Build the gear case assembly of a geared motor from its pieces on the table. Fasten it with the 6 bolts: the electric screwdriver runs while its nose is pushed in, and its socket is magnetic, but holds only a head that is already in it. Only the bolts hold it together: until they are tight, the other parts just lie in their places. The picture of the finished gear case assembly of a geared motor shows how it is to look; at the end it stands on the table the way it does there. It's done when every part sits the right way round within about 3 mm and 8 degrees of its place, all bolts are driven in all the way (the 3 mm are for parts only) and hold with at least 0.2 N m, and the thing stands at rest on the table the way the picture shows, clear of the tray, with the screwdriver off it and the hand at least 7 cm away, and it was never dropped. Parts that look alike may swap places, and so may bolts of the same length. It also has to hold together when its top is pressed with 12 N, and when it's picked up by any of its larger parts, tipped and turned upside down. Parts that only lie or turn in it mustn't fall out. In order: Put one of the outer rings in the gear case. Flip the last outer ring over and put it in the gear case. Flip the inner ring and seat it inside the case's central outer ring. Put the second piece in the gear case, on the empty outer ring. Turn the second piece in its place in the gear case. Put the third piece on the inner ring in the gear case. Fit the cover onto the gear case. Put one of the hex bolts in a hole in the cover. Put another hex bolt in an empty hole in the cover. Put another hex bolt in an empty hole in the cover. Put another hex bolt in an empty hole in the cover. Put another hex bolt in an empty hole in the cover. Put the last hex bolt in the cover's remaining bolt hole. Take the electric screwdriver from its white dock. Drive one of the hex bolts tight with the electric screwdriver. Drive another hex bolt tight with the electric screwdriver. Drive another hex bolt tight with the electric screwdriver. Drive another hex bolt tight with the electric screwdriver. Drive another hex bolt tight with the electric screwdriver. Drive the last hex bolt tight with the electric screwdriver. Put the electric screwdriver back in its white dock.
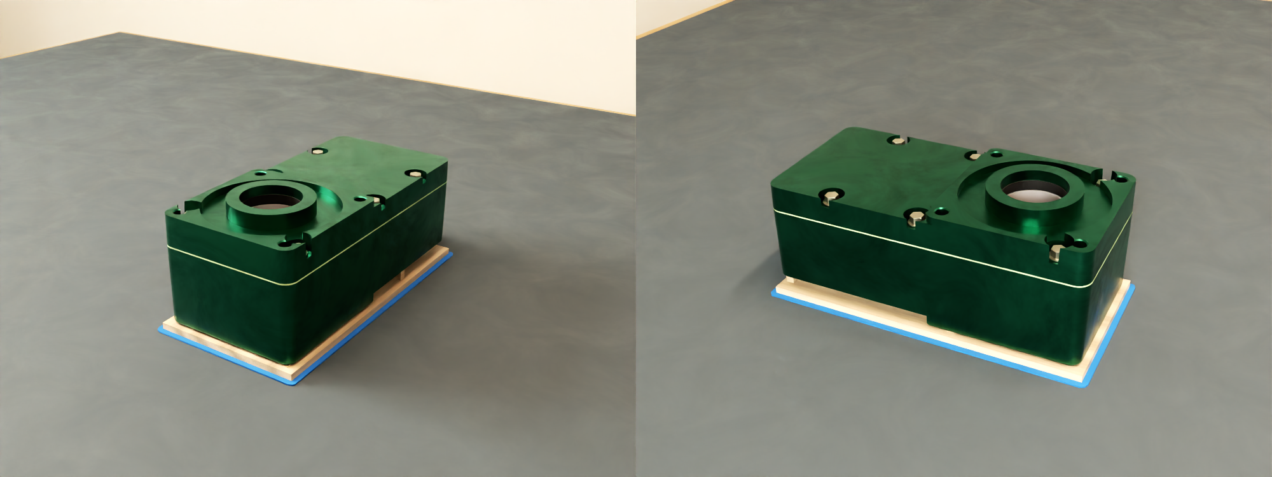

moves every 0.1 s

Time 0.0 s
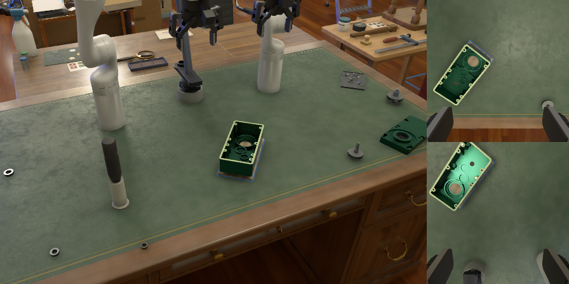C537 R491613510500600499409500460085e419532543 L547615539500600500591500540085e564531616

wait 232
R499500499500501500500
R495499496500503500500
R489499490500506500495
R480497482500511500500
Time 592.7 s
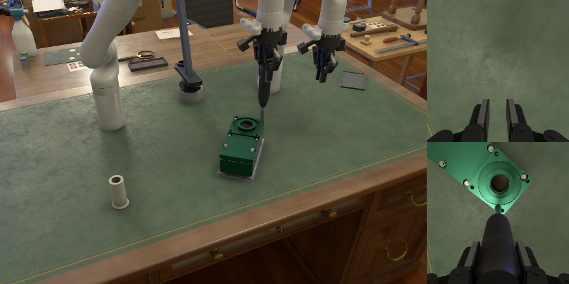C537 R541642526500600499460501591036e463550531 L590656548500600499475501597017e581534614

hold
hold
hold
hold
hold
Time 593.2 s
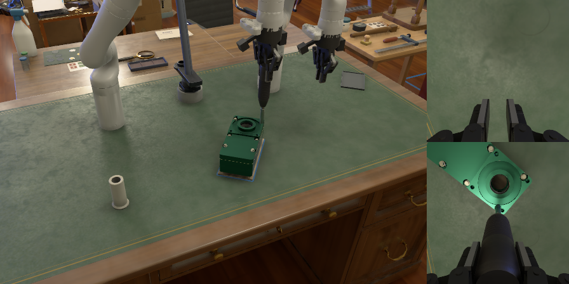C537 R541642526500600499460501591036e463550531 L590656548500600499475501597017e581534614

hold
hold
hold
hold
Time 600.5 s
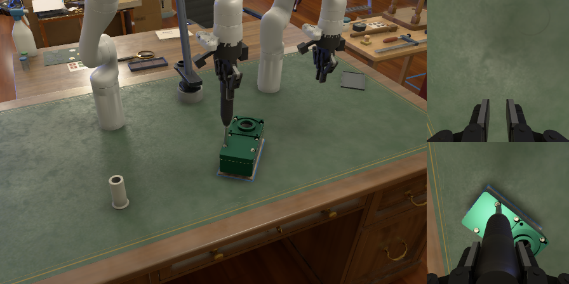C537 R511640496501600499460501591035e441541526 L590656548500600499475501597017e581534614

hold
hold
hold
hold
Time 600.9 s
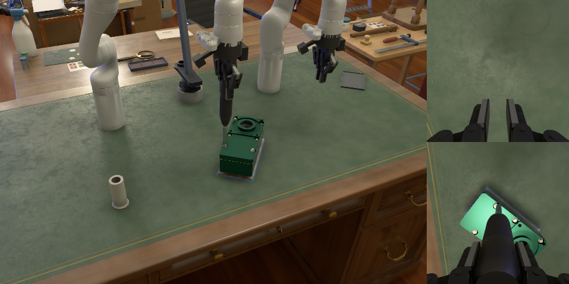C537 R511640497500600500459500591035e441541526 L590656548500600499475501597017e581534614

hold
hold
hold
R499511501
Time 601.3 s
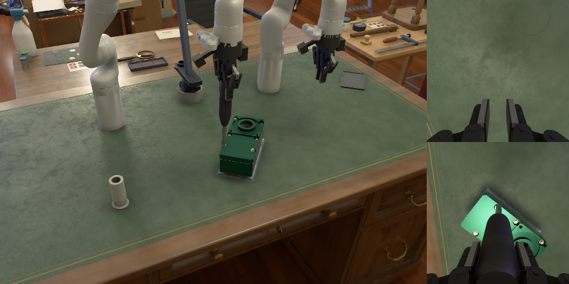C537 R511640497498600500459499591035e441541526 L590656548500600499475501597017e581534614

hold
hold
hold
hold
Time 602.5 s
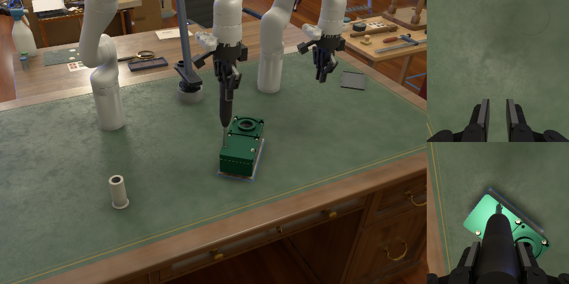C537 R511640496499600498460501592035e441540526 L590656548500600499475501597017e581534614

hold
hold
hold
hold
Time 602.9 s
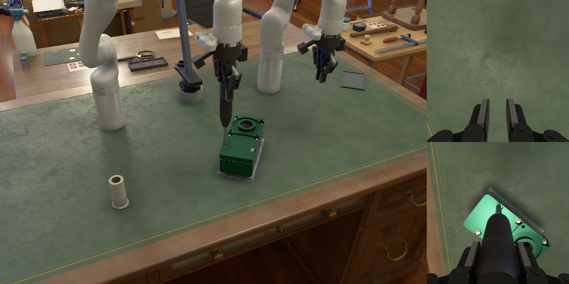C537 R511640496499600498460501592035e440540526 L590656547500600499475501597017e581534614

hold
hold
hold
hold
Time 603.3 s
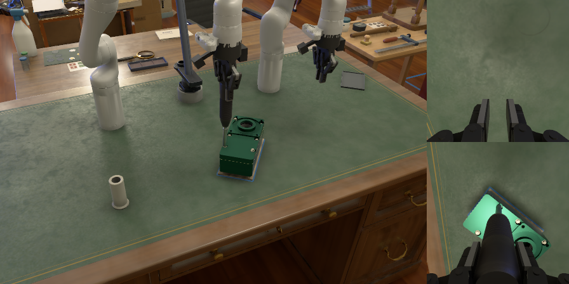C537 R511640496499600498460501592035e441540526 L590656548500600499475501597017e581534614

hold
hold
hold
hold
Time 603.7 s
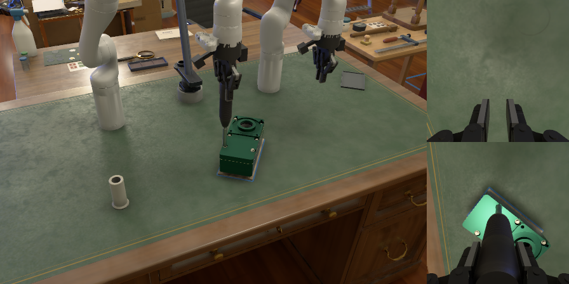C537 R511640496499600499460501591035e441540526 L590656548500600499475501597017e581534614

hold
hold
hold
hold
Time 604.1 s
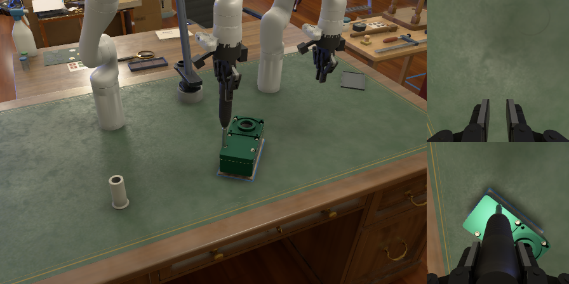C537 R510640496498600499460500591035e441540526 L590656548500600499475501597017e581534614

hold
hold
hold
hold
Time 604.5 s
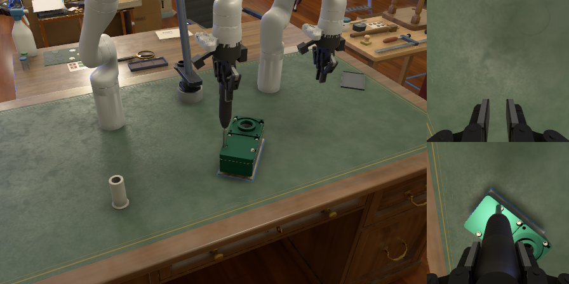C537 R510640495499600498460502592035e441540526 L590656548500600499475501597017e581534614

hold
hold
hold
R496512497
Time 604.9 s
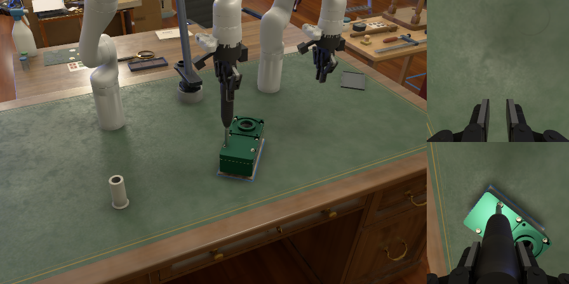C537 R511641495501600498460502592035e440540526 L590656547500600499475501597017e581534614

R496510501
hold
R500510501
hold
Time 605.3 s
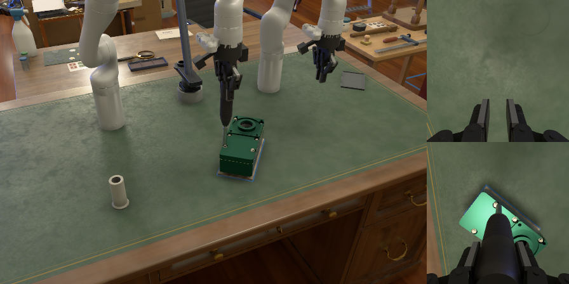C537 R511641497500600501459500591035e441541525 L590656548500600499475501597017e581534614

hold
hold
hold
hold
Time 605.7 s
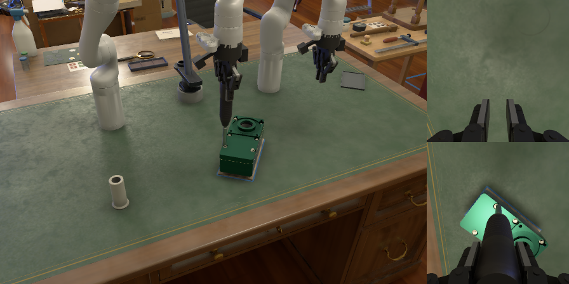C537 R511641497500600501459499591035e441541525 L590656548500600499475501597017e581534614

hold
hold
hold
hold
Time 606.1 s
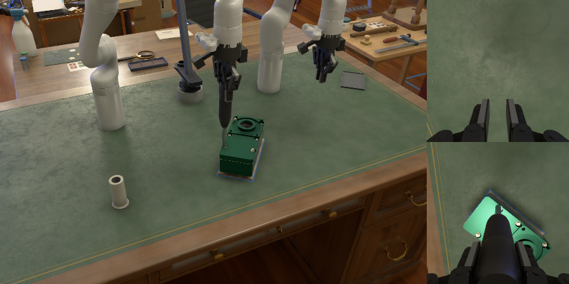C537 R510641496498600498460501592035e441541526 L590656548500600499475501597017e581534614

hold
hold
hold
hold
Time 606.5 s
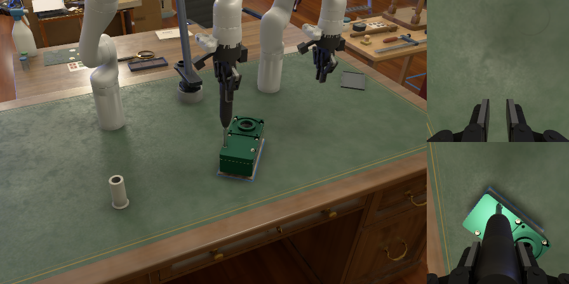C537 R511641496499600499460501592035e441540526 L590656548500600499475501597017e581534614

hold
hold
hold
hold
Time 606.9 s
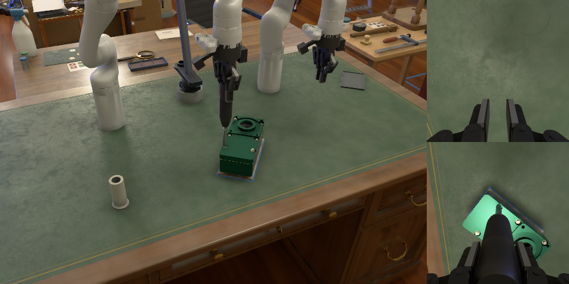C537 R510641496499600499460501592035e441540526 L590656548500600499475501597017e581534614

hold
hold
hold
hold
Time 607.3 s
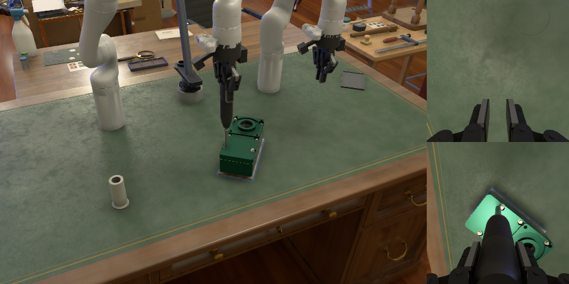C537 R510641495500600497460503592035e440540526 L590656547500600499475501597017e581534614

hold
hold
hold
hold
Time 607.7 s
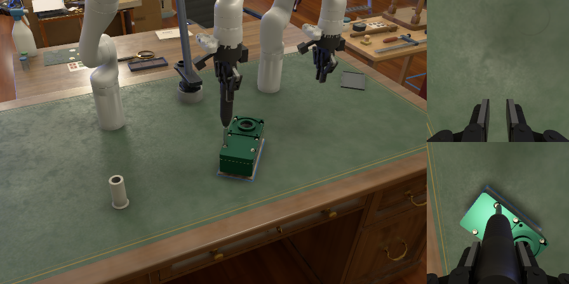C537 R511641496501600500459500591035e441541525 L590656548500600499475501597017e581534614

hold
hold
hold
R501508501
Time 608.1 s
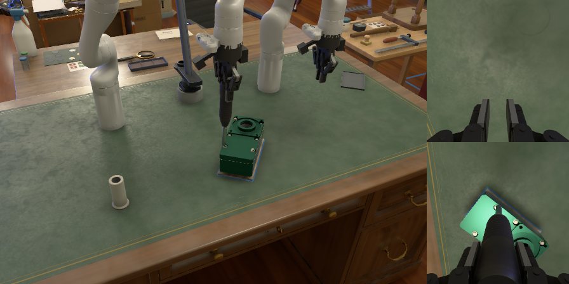C537 R511641496499600500459499591035e442541525 L590656548500600499475501597017e581534614

hold
hold
hold
hold
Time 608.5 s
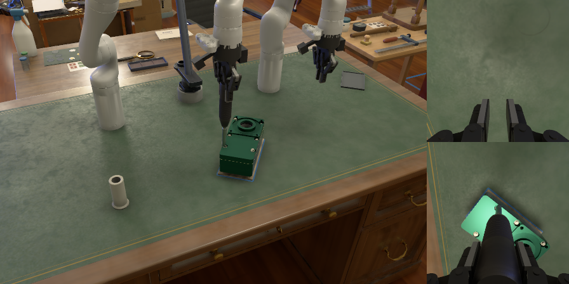C537 R511641496499600500459500591035e441541526 L590656548500600499475501597017e581534614

hold
hold
hold
hold
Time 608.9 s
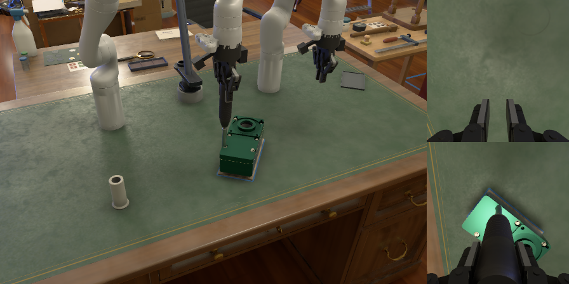C537 R510641496498600499459500591035e441541526 L590656548500600499475501597017e581534614

hold
hold
hold
hold
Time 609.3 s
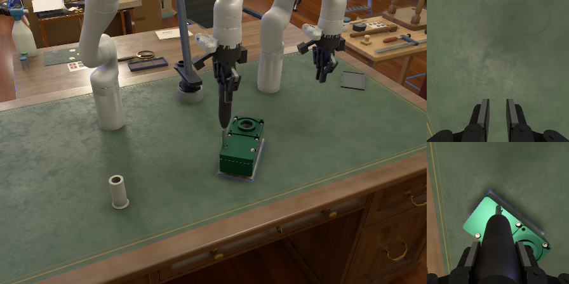C537 R510641496498600498460501592035e441541526 L590656548500600499475501597017e581534614

hold
hold
hold
hold
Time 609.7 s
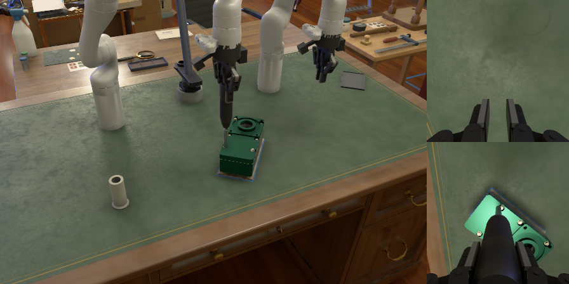C537 R510641495500600497460503592035e440540526 L590656547500600499475501597017e581534614

hold
hold
hold
hold
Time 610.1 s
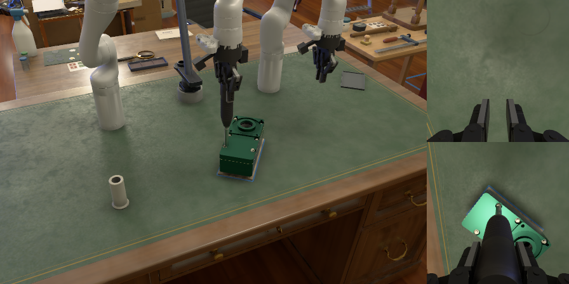C537 R511641495500600498460502592035e441541526 L590656547500600499475501597017e581534614

hold
R499504503
R501499503
R501489500
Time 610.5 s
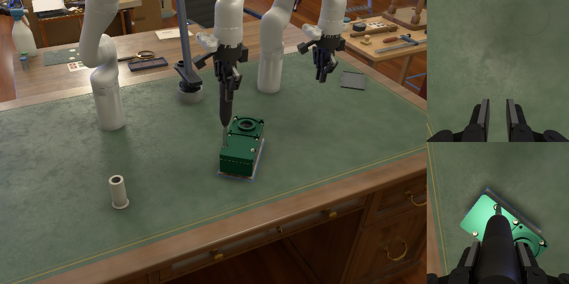C537 R511640496499600500459500591035e442541526 L590656548500600499475501597017e581534614

R498478498
R498472499
R495472498
R494486497
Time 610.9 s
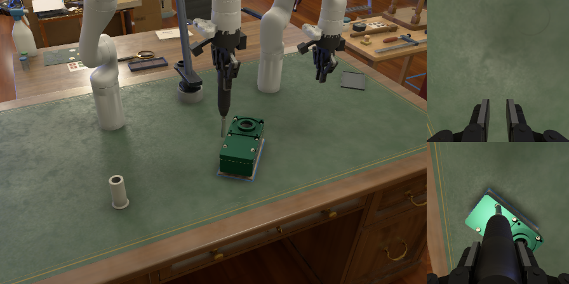C537 R509631495499600499460500591035e439539527 L590656547500600499475501597017e581534614

R496496497
R499502499
hold
R500499500
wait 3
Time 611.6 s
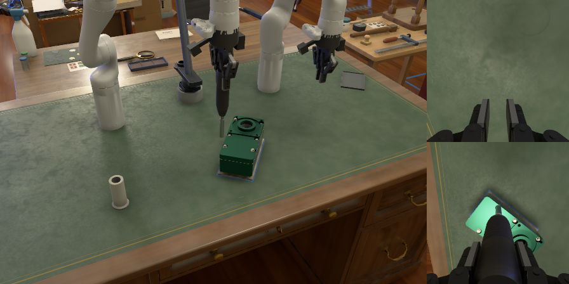C537 R508631495499600499460500592035e438539527 L590656547500600499475501597017e581534614

hold
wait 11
R502502501
R504506502
R505511502
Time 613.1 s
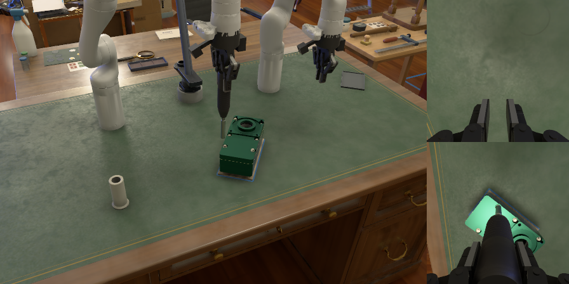C537 R509633495499600499460500591035e439540527 L590656547500600499475501597017e581534614

R504514501500500499500
R503513501
R501510500
R500506500
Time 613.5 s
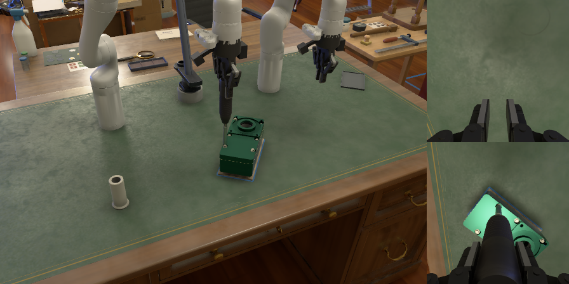C537 R510639495500600499460501591035e440540526 L590656547500600499475501597017e581534614

R499504500
R500502500
R500501501
R500502501
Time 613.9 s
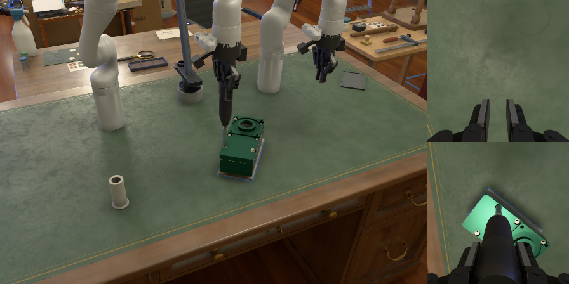C537 R510640496500600499460501592035e440540526 L590656547500600499475501597017e581534614

hold
R500502500
R500504500
R500506500
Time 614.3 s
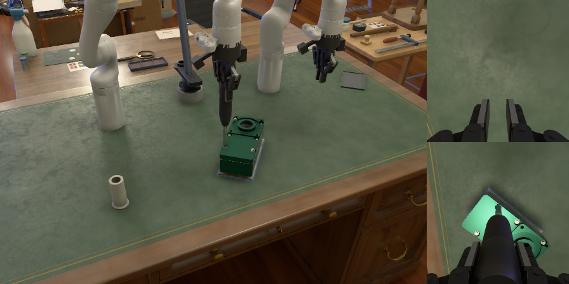C537 R510641496500600499460501592035e440540526 L590656547500600499475501597017e581534614

R500507500
R500506500
R500502501
hold
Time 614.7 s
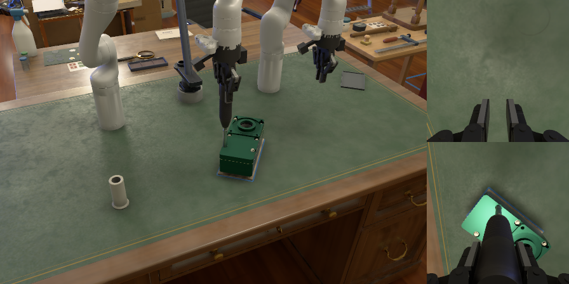C537 R510642496500600499460501592035e441541526 L590656547500600499475501597017e581534614

R499503501
hold
R499503500
R500503500
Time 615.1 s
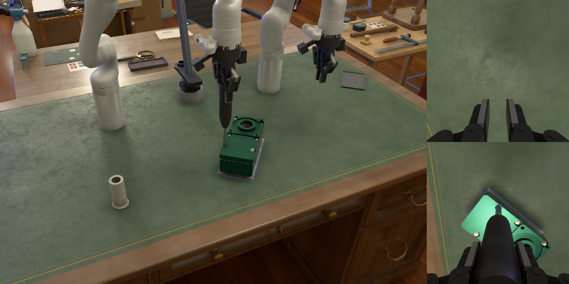C537 R510642496500600499460501591035e440540526 L590656547500600499475501597017e581534614

hold
hold
hold
R500504500
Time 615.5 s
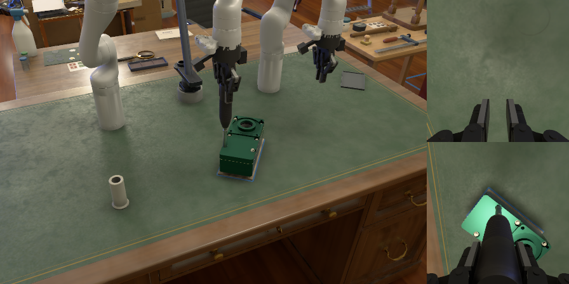C537 R510642496500600499460501591035e441541526 L590656547500600499475501597017e581534614

hold
hold
R499503501
hold
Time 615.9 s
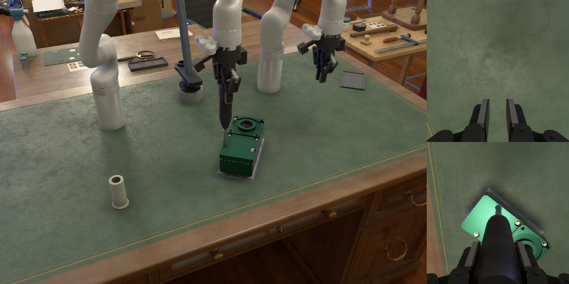C537 R510642496500600499460501591035e441541526 L590656548500600499475501597017e581534614

hold
hold
hold
hold
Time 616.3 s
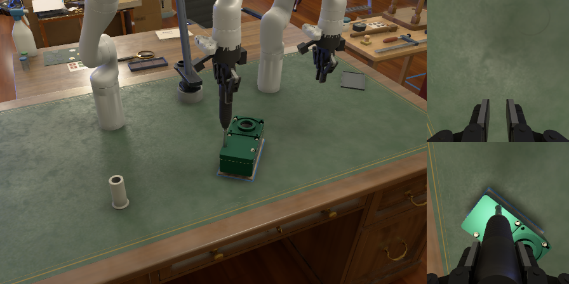C537 R510642496500600499460501591035e441540526 L590656547500600499475501597017e581534614

R500504501
hold
hold
R499503500
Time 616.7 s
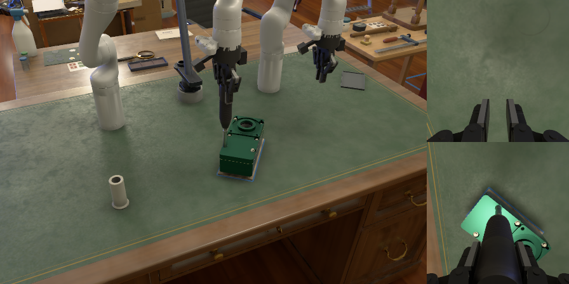C537 R510643496500600498459501591035e441541526 L590656547500600499475501597017e581534614

hold
hold
R499504500
hold
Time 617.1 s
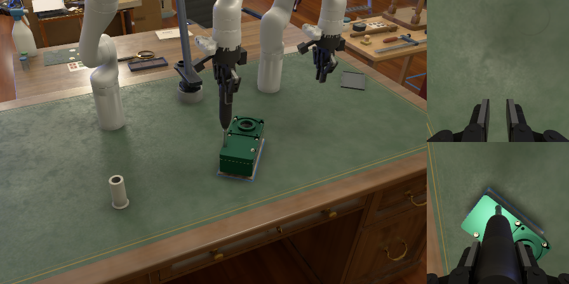C537 R510643496500600499460501591035e441541526 L590656547500600499475501597017e581534614

hold
R500504500
hold
R500505500
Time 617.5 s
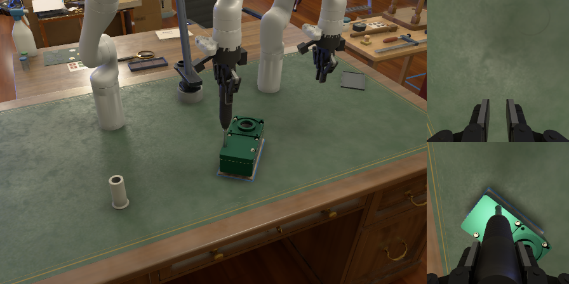C537 R510643496500600499460501591035e441541525 L590656547500600499475501597017e581534614

hold
R499505500
hold
hold
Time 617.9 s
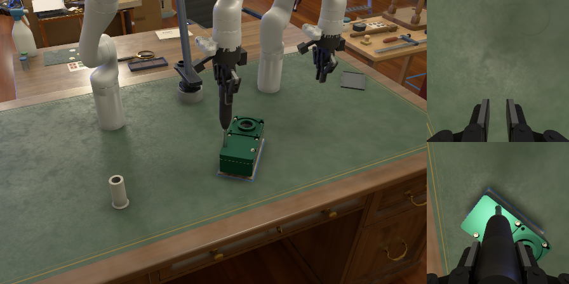C537 R510643496500600499460501591035e441541525 L590656548500600499475501597017e581534614

hold
hold
R499505500
hold
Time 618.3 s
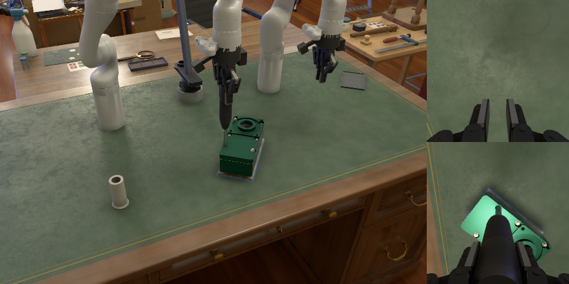C537 R510643496500600499460501591035e441541525 L590656547500600499475501597017e581534614

hold
hold
hold
hold
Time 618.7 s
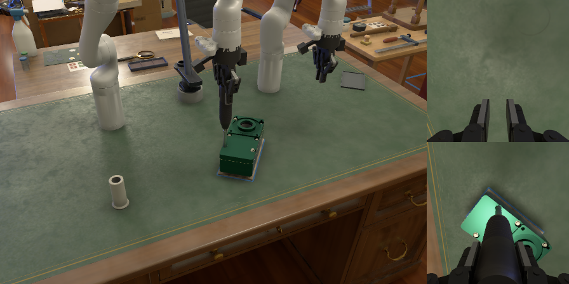C537 R510643496500600499460501591035e441541525 L590656548500600499475501597017e581534614

hold
hold
R499503500
R500498501
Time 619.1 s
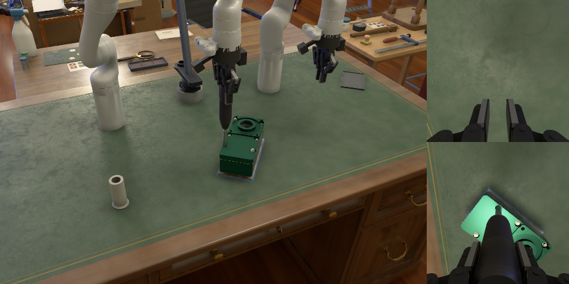C537 R510643496500600499460501591035e441541525 L590656547500600499475501597017e581534614

R500490503
R502479511
R505470522
R509474537
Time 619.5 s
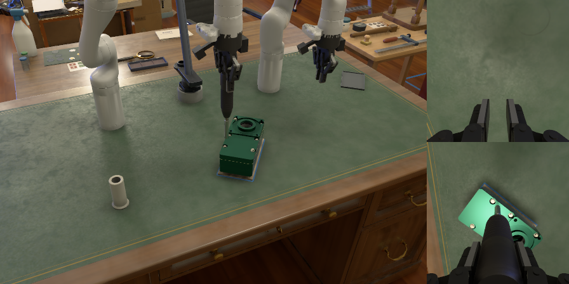C537 R512635502500600499460501592035e439539528 L590656548500600499475501597017e581534614

R511486549
R512491554
R511491551
R509492544
